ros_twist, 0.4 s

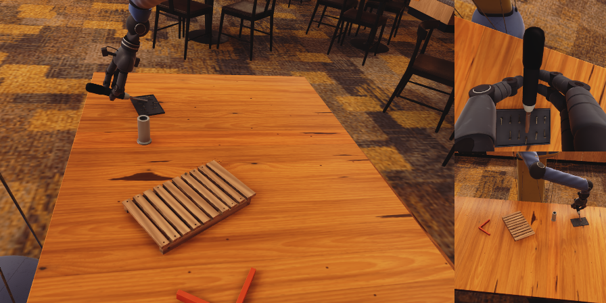R 567 247 70, -38 10 -92, 12 99 6, 22, tips 0 -22 175, 15 22 177, -15 22 177. Base. Camera 275 -962 708, 46 67 -58, 86 -50 10

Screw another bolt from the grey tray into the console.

twist: {linear: {x: 0.037, y: -0.009, z: -0.015}, angular: {x: 0.00, y: 0.00, z: 0.02}}
gripper: {position: 0.007}
thumb: {thumb_x: 0.000, thumb_y: 0.000, thumb_z: 0.000}
index: {index_x: 0.000, index_y: 0.000, index_z: 0.000}
middle: {middle_x: 0.000, middle_y: 0.000, middle_z: 0.000}
cmd_vel: {linear: {x: 0.000, y: 0.000}, angular: {z: 0.000}}
